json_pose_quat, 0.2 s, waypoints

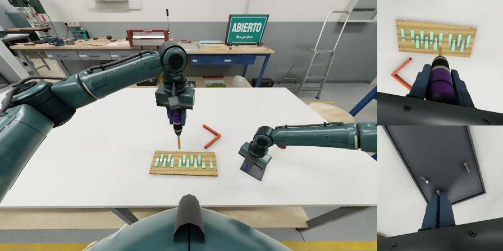R 433 -271 15, 0 0 -100, -74 -67 0, 2. L 465 40 267, 3 0 -100, 17 99 1, 32. Base. Head 0 42. Camera 113 0 563, 74 0 -67, 0 -100 0
{"right": {"position": [0.433, -0.271, 0.015], "rotation": [0.001, 0.915, -0.404, 0.002], "gripper": 0.002}, "left": {"position": [0.465, 0.040, 0.267], "rotation": [0.014, 0.086, 0.996, 0.001], "gripper": 0.032}, "base": [0.000, 0.000, 0.000], "head": [0.003, 0.733]}

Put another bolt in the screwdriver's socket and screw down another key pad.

{"right": {"position": [0.432, -0.271, 0.014], "rotation": [0.001, 0.915, -0.404, 0.000], "gripper": 0.000}, "left": {"position": [0.465, 0.040, 0.268], "gripper": 0.000}}
